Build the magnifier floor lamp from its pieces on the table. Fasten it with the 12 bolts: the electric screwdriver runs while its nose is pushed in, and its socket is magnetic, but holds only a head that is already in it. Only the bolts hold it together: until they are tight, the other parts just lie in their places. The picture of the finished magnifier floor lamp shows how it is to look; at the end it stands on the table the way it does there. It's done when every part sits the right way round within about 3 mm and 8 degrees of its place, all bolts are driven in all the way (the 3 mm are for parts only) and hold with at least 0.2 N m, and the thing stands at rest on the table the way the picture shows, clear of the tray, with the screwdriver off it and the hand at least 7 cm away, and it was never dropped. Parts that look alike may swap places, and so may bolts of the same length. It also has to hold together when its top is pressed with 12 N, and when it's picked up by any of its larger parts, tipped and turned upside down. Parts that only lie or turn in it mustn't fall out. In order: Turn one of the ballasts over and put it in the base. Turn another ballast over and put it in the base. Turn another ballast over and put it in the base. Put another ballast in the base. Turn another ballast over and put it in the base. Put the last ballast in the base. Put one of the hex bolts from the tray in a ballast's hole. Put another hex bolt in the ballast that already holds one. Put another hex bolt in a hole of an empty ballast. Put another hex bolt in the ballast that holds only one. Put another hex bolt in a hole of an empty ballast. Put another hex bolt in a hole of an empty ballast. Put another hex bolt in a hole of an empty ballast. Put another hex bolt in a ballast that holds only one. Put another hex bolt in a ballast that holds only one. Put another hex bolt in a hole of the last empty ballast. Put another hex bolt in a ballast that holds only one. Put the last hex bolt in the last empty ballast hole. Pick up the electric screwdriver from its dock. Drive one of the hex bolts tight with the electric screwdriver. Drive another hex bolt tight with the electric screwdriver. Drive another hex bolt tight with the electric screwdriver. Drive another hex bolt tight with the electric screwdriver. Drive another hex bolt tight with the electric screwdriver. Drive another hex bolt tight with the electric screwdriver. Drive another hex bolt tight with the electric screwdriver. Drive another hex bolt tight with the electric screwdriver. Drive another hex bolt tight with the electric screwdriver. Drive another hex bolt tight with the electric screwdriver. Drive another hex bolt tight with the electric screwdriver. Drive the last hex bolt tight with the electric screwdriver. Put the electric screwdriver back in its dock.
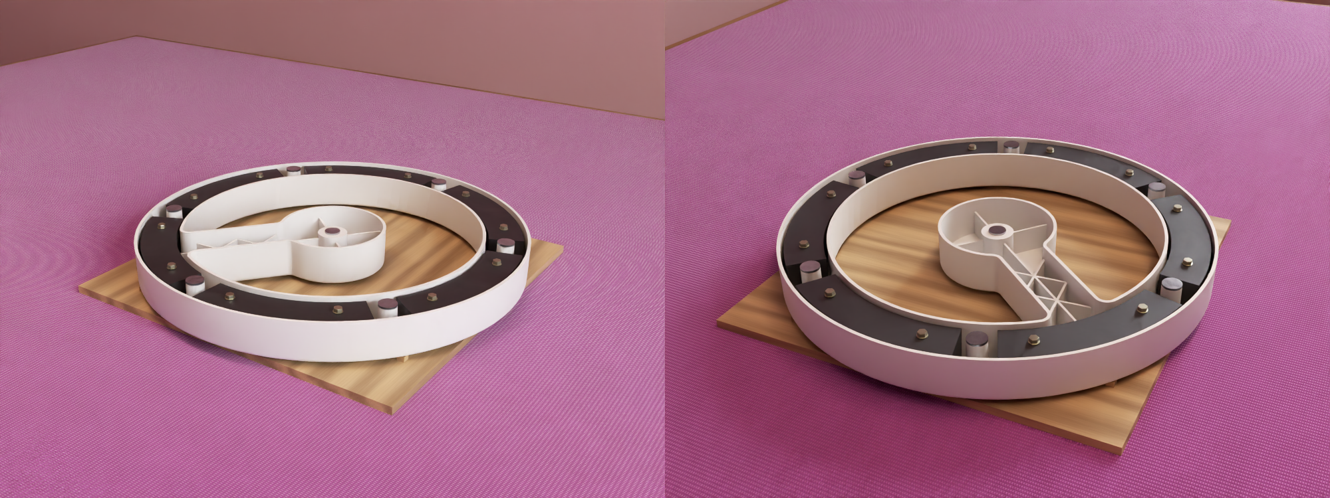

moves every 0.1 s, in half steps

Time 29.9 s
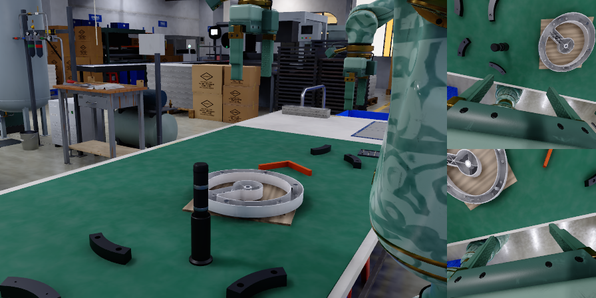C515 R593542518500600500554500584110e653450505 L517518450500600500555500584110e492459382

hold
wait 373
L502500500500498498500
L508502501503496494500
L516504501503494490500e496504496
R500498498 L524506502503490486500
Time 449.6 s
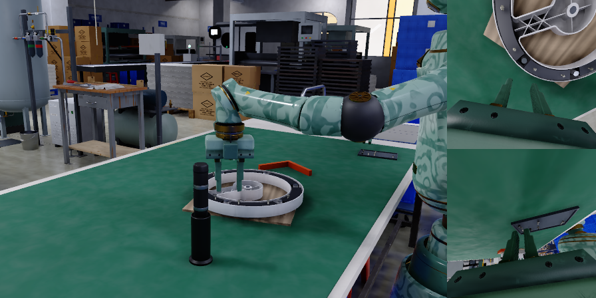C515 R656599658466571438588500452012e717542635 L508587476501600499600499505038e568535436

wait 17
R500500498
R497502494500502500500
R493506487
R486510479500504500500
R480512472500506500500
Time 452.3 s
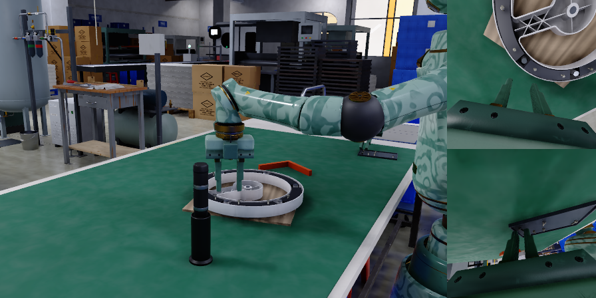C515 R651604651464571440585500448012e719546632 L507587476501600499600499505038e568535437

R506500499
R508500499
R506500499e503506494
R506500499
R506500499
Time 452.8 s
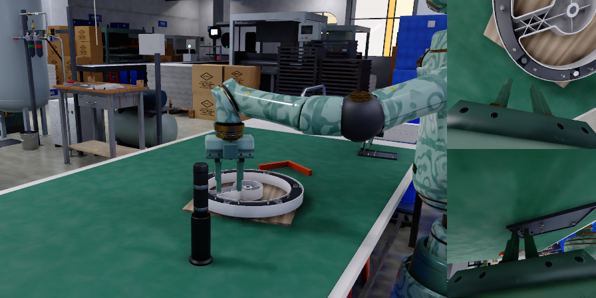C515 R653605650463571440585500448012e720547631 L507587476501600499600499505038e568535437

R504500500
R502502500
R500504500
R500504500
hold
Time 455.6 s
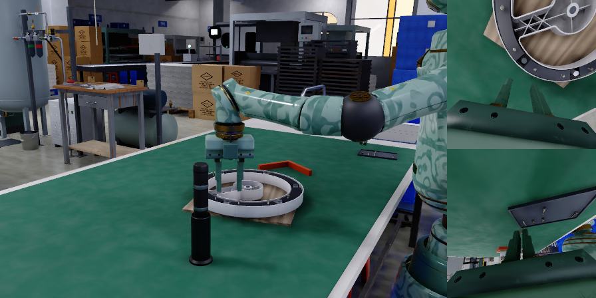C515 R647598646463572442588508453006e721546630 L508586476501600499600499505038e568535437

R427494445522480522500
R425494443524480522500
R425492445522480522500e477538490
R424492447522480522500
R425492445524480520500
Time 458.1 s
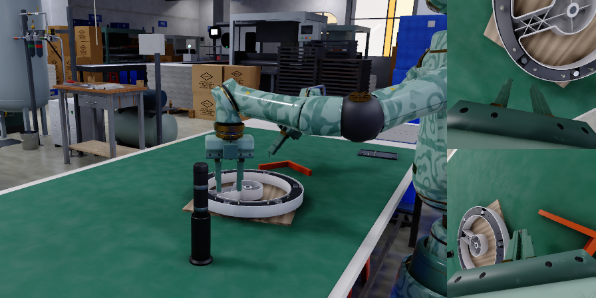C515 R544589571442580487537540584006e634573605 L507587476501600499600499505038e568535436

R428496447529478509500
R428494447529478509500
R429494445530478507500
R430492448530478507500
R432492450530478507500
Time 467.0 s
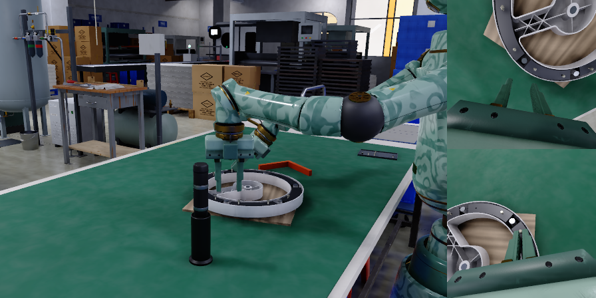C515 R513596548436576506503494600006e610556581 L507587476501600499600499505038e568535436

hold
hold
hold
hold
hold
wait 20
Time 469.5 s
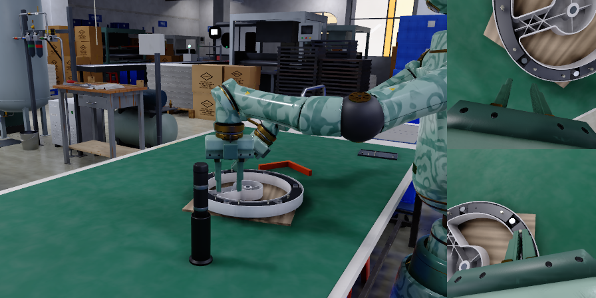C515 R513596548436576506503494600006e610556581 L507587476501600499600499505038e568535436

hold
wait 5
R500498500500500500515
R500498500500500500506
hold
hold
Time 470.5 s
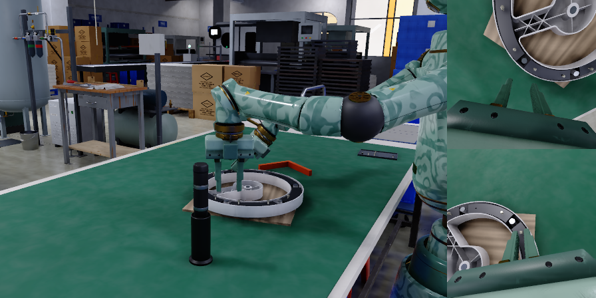C515 R513596548436577506503494600012e610556581 L507587476501600499600499505038e568535436

hold
R502492500
R502480500
R515472507496504500500
R536468519488508497500
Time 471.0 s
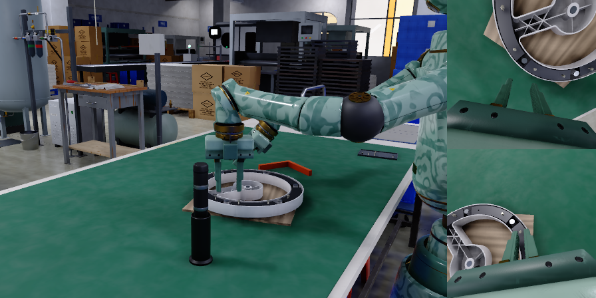C515 R514593549436577506504495600012e611557582 L507587475501600499600499505038e568535436

R557476531480512494500
R574490543474516494500e549544561
R586500550473518492500
R592504552471518489500
R593504555471518489500
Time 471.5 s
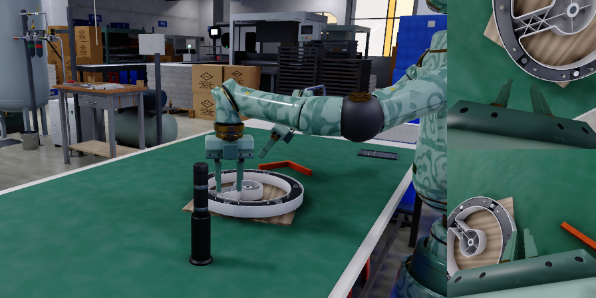C515 R537590562442581495520521596012e625569597 L507587476501600499600499505038e568535437

R591502556471520489500
R591504554471520487500
R594506553473520486500
R594506553473520486500
R594504553473520486500
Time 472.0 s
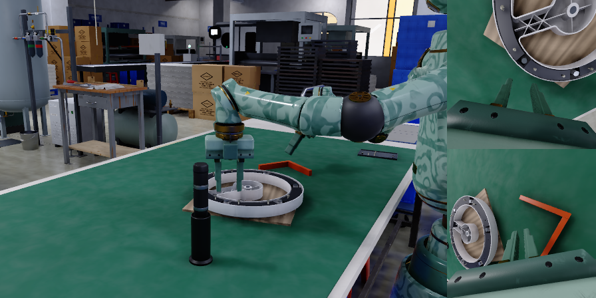C515 R562591577449584483541541581012e647577611 L507587476501600499600499505038e568535437

R592502552473520486500
R590504550473520484500
R590506550473520484500
R594504551473520484500
R596502551474520482500
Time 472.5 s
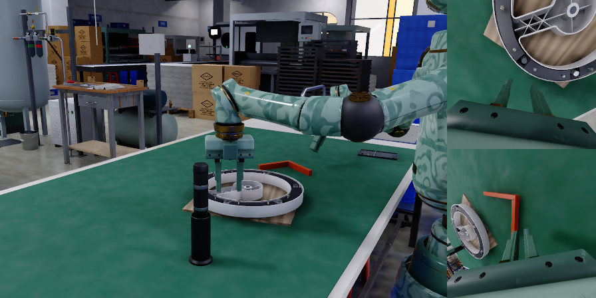C515 R587591591456585471561552560012e672574625 L507587476501600499600499505038e568535437

R592502550474520482500e599462537
R590504550476520482500
R592504552476520480500e599454519
R594504553476518480500
R598504553476520480500e595456498
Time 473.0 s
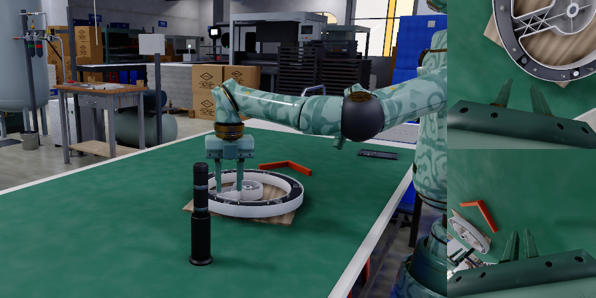C515 R610592604464584459578551537012e700562631 L507587476501600499600499505038e568535437

R596502553478520478500
R594502553478518476500e572462484
R593502555478518476500
R594502553478520476500
R592502552480518476500e547464488
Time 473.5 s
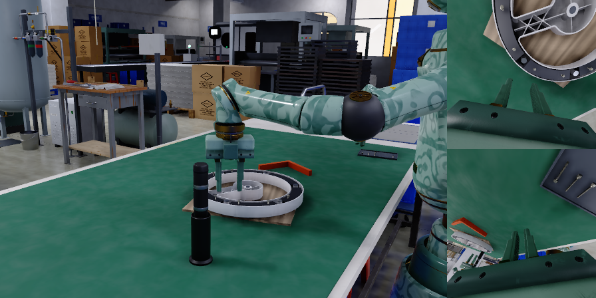C515 R636592619472581448592539511012e720552627 L508587476501600499600499505038e568535437

R592502552480518476500
R594502553478518474500
R594502551480516474500
R592504550480516474500e520458504
R590504550480518472500
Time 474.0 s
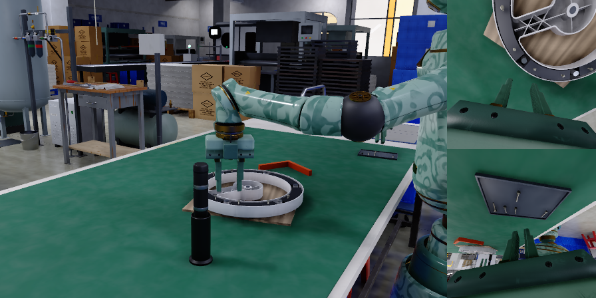C515 R661593633480575437598517489012e729541626 L508587476501600499600499505038e568535437

R579512539484516474500
R564524522488512479500e502500498
R542530506491508485500
R517528493
R503518490
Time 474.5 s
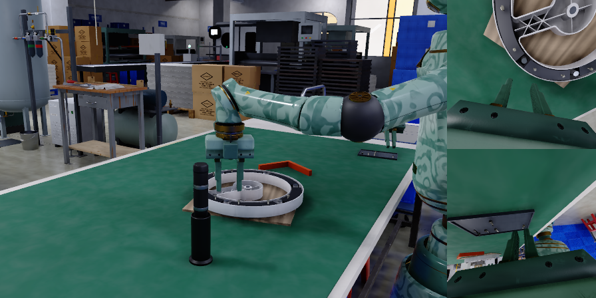C515 R675600638485571431598500479012e730539625 L507587476501600499600499505038e568535436

Re498512496
hold
hold
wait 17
R500500498
R499500492
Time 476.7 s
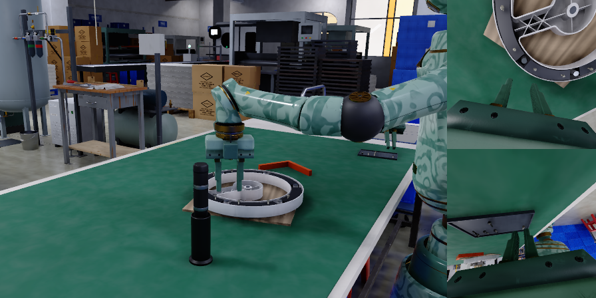C515 R674600638485571431598500479012e730541625 L508587476501600499600499505038e568535436

R499502484500502500500
R500506474500506500500
R499510466500508500500
R497512466500506500500
R496512474500504500500
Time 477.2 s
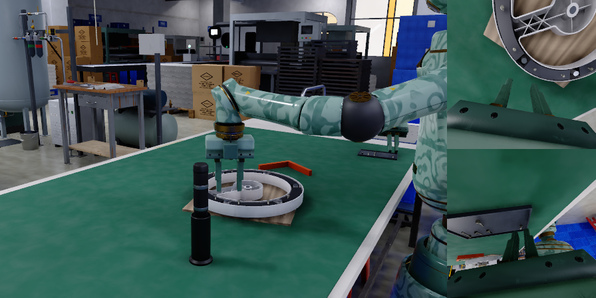C515 R674602630482571432597499474012e734543619 L508587476501600499600499505038e568535436

R497510486
R498508496
R498504502
R496500502
R494500501
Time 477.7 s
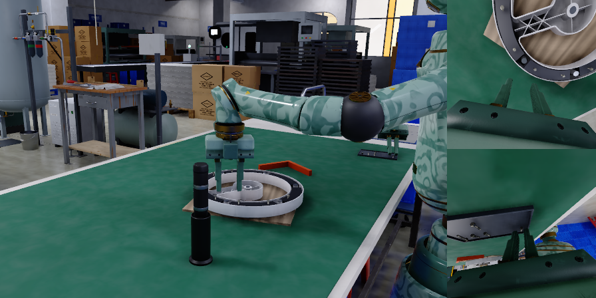C515 R673604629482571432596499473012e734545618 L508587476501600499600499505038e568535436

R494500501
R498502502
R500504500
R502504500e499510494
R502504500
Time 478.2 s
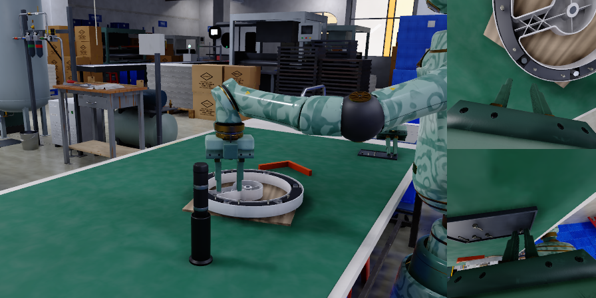C515 R672605629482571432596500474012e733546618 L507587476501600499600499505038e568535437

hold
hold
R500500500500502500488
hold
hold
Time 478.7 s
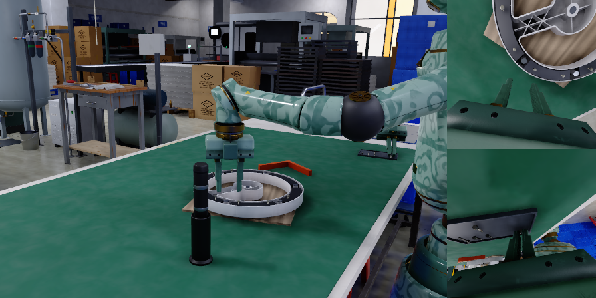C515 R672605629481571432596500473006e733546618 L508587476501600499600499505038e568535437

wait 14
R502498500
R500490498
R498480496
R489466487500498502500
R476456476501496506500
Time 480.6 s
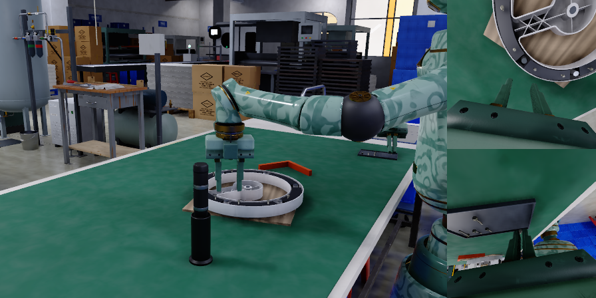C515 R672602629481571432596500473006e734544618 L508587476501600499600499505038e568535437

R458466454503494508500e505506492
R442484435505492512500
R432490428507490515500
R430490427507490515500e483536490
R434492428507492515500
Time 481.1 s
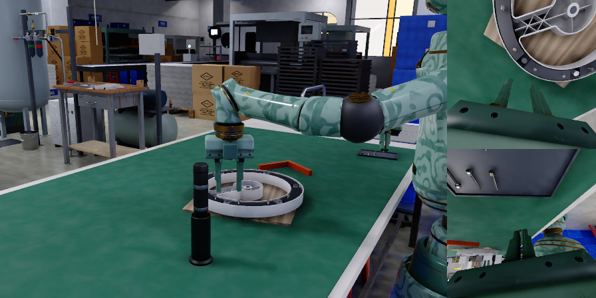C515 R655596611479573435598511482006e733549616 L507586475501600499600499505038e568535436

R432494428507492515500
R430496427509490515500e466546503
R428496427509490515500
R428494427507492515500e449548509
R429492423507490515500
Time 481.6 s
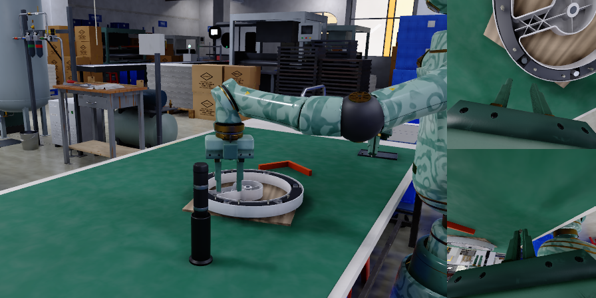C515 R636594591476575438597525492006e722561618 L507587476501600499600499505038e568535436

R430492425509490513500e431548510
R432492430509492513500
R432492428509490515500e416552496
R430492427511488517500
R428492427512486519500e402554477
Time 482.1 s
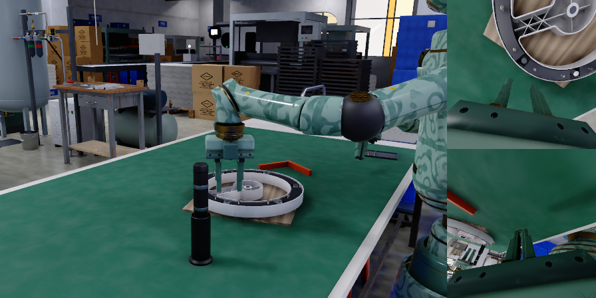C515 R617593570472577443593537505006e699574619 L508587476501600499600499505038e568535437

R428490425512484519500
R428492427514482521500e397544457
R428494429518480524500
R436492434518480522500e412526446
R441492438520480522500
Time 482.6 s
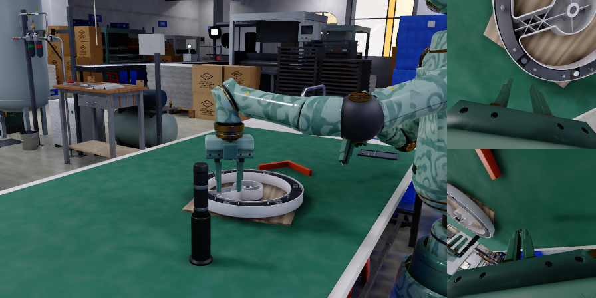C515 R600591552467579448582551525006e672585607 L507587476501600499600499505038e568535436

R445494443520478524500
R448496449520478524500
R454496454522478522500
R458494454522478520500
R462494458522478520500
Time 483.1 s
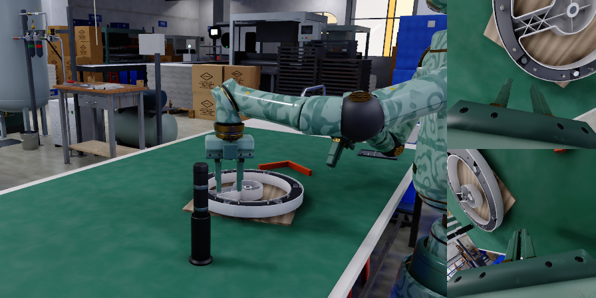C515 R584589536459580457560559553006e654586596 L507587476501600499600499505038e568535437

R463496465522478520500
R467496467522478520500
R471494467522478520500
R472494471522478518500
R472494473522480518500
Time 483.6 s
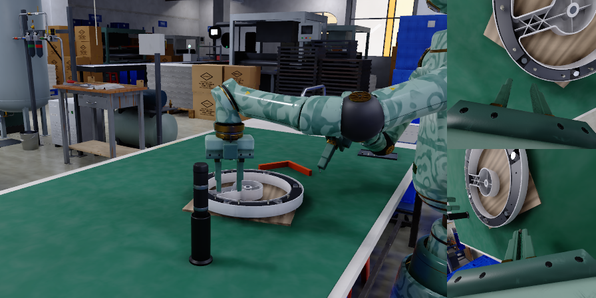C515 R575588527453581465536554576006e643583590 L507587475501600499600499505038e568535437

R474494476522480518500
R476494476523478516500
R474496476525478516500
R474496474525478516500
R474496476525478514500
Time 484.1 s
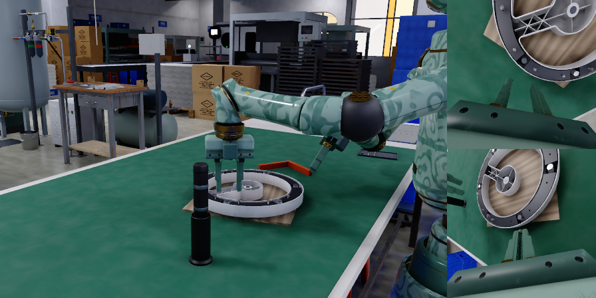C515 R568587520446580473511538592006e634579586 L507587476501600499600499505038e568535437

R474494476525478514500
R474496476525478514500
R476496474525480514500
R476498474525480514500
R474498474525480512500
